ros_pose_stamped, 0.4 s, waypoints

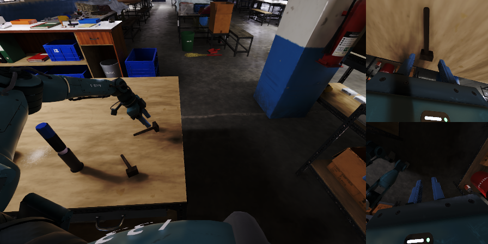R 401 -310 256, 0 0 -100, 77 -64 0, 24. L 573 370 71, 21 -38 -90, 87 49 0, 60. Base. Head 19 42. Camera 108 27 558, 70 24 -67, 33 -94 0
right_pose: {position: {x: 0.4008, y: -0.3099, z: 0.2561}, orientation: {x: -0.907, y: -0.422, z: 0.000, w: 0.000}}
right_gripper: {position: 0.0242}
left_pose: {position: {x: 0.5731, y: 0.3705, z: 0.0713}, orientation: {x: 0.493, y: 0.841, z: -0.111, w: 0.192}}
left_gripper: {position: 0.0596}
base: {forward: 0.0000, left: 0.0000, turn_left: 0.000}
head: {pan: 0.335, tilt: 0.735}

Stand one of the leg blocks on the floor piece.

left_pose: {position: {x: 0.5861, y: 0.3479, z: 0.0217}, orientation: {x: 0.494, y: 0.841, z: -0.112, w: 0.192}}
head: {pan: 0.334, tilt: 0.735}
